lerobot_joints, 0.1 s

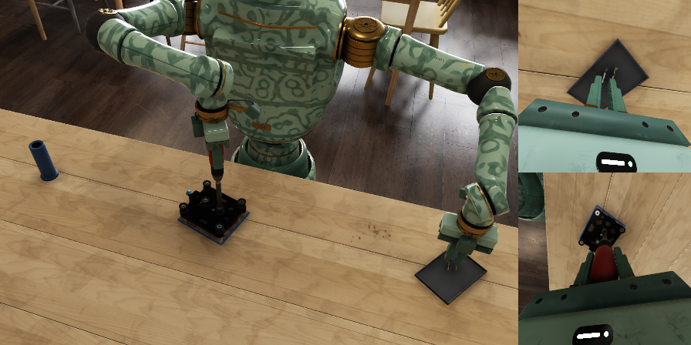R joints 119 13 -96 92 -108 106 -75, 486 -9 224, 0 0 -100, 87 50 0, 34. L joints 93 81 -98 84 -114 85 154, 450 561 39, 0 0 -100, 8 100 0, 12. Torso joints 235. Base. Camera 1168 294 917, -68 -20 -71, -30 95 2
{"right_j1.pos": 118.8, "right_j2.pos": 13.4, "right_j3.pos": -95.8, "right_j4.pos": 92.3, "right_j5.pos": -107.7, "right_j6.pos": 105.6, "right_j7.pos": -75.5, "right_grip.pos": 31, "left_j1.pos": 92.8, "left_j2.pos": 80.7, "left_j3.pos": -98.3, "left_j4.pos": 83.6, "left_j5.pos": -114.3, "left_j6.pos": 85.4, "left_j7.pos": 153.6, "left_grip.pos": 11, "t1.pos": 235.3, "forward.pos": 0.0, "left.pos": 0.0, "turn_left.pos": 0.0}

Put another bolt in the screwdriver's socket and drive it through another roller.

{"right_j1.pos": 118.9, "right_j2.pos": 13.3, "right_j3.pos": -95.8, "right_j4.pos": 92.3, "right_j5.pos": -107.6, "right_j6.pos": 105.6, "right_j7.pos": -75.6, "right_grip.pos": 0, "left_j1.pos": 91.2, "left_j2.pos": 80.0, "left_j3.pos": -98.5, "left_j4.pos": 83.0, "left_j5.pos": -113.5, "left_j6.pos": 83.2, "left_j7.pos": 154.6, "left_grip.pos": 13, "t1.pos": 235.3, "forward.pos": 0.1, "left.pos": 0.0, "turn_left.pos": 0.0}
